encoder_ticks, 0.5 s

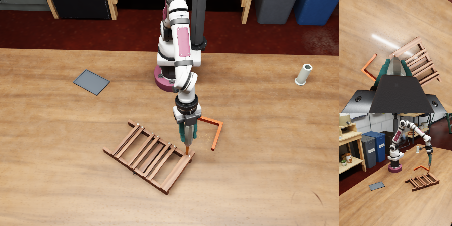R joints -9 19 106 -11 51 -26, 413 76 191, 19 6 -98, 35 -94 1, 30. Camera 903 62 1084, -55 -5 -84, -6 100 -3
1942,2259,3257,1927,2627,1750,30

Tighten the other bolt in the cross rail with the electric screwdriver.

1941,2261,3263,1929,2616,1756,0
